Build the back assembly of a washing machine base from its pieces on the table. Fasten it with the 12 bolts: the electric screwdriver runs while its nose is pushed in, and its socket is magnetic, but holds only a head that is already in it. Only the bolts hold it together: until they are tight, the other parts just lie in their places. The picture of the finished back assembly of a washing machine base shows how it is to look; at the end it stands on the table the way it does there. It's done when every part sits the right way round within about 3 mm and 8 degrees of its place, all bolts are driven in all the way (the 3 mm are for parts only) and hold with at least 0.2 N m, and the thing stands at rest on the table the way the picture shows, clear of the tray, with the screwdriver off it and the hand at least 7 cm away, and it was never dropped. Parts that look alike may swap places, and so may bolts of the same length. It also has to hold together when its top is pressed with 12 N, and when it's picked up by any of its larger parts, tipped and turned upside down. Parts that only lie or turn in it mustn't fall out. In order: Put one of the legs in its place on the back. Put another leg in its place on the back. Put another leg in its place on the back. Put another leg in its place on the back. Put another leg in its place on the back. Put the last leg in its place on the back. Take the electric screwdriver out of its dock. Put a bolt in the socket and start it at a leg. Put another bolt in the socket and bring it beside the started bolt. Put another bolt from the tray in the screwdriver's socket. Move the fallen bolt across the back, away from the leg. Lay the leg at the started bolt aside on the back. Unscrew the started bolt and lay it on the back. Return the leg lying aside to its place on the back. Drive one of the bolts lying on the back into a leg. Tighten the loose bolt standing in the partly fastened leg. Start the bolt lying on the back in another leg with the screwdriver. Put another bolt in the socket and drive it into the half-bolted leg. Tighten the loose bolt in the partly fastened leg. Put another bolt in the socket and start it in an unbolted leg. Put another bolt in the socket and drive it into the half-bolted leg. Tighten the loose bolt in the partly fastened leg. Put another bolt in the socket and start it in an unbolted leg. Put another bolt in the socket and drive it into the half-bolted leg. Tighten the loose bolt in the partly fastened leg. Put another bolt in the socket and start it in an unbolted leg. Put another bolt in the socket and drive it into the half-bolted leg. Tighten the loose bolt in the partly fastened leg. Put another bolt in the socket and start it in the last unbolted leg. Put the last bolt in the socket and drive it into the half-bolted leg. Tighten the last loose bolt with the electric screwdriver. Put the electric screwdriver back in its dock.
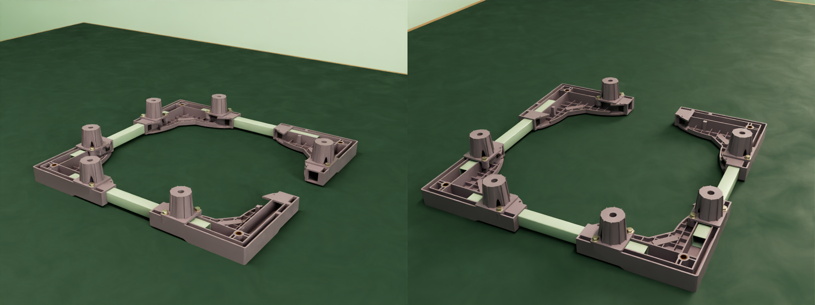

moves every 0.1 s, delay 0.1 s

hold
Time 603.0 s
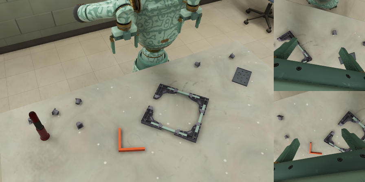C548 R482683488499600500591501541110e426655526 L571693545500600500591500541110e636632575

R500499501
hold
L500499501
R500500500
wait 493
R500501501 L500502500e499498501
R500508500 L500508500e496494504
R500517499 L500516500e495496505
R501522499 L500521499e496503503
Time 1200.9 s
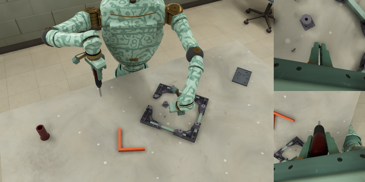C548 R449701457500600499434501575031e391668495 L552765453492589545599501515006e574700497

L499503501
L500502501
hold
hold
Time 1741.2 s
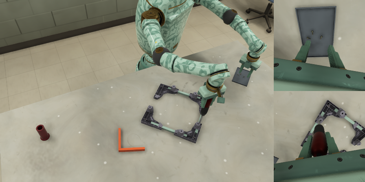C548 R579718426500600501406500465031e526680471 L668760520499600501571501429045e646698589

hold
hold
hold
hold
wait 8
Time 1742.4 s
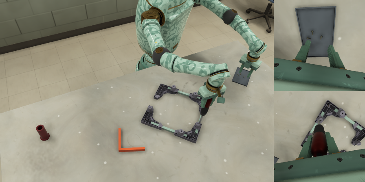C548 R579718426500600501406500465031e526680471 L668760520499600501571501429045e646698589

hold
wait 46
L500500501500501500464
R500497501 L500502501500504500500
R501496501 L500504501500507500500
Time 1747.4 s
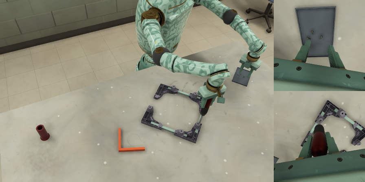C548 R579718426500600501406500465031e526680471 L668760520499600501570501429036e646698589

R503496502 L500506501500509500500
R505496502 L500508501499509500500
R505497502 L500509501499506500500
R504498502 L500508501500504500500
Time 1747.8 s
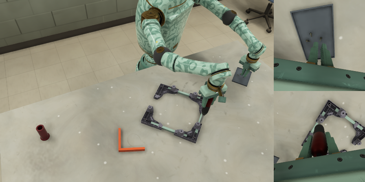C548 R581717426500600501407500464031e528679471 L668763520499600500561501421009e645699589

L499507501
L499505500
L500504500
L500503500
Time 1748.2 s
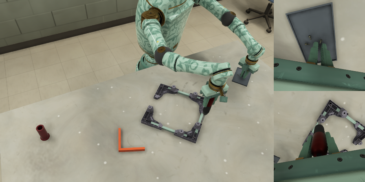C548 R582717426500600501406500465031e529679471 L668766520499600501558501419009e644701588

L499503501
L500502501
hold
hold
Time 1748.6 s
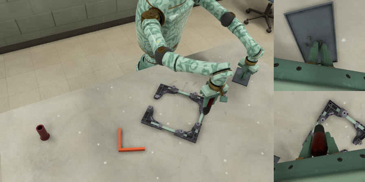C548 R582717427500600501407500465031e529679471 L668768520499600501558501419009e643702588

hold
L499500501500500500491
hold
hold
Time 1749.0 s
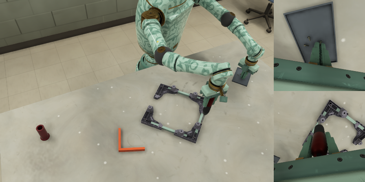C548 R582717427500600501406500465031e529679471 L668768520499600501558501419001e643702588

hold
hold
hold
hold
hold
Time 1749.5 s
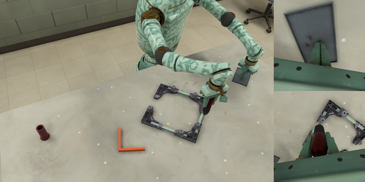C548 R582717427500600501406500465031e529679471 L668768520499600501558501419001e643702588

hold
hold
L500498500
L500495500
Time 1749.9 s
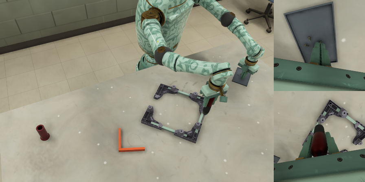C548 R582717427500600501407500465031e529679471 L668768520499600501558501419001e643702588

L500489501
L499483501
L499480501
L499479501
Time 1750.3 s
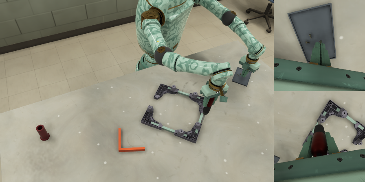C548 R582717427500600501407500465031e529679471 L668763520499600500558501419001e645700589

L499481501
L500486501
L500492501
L500496501
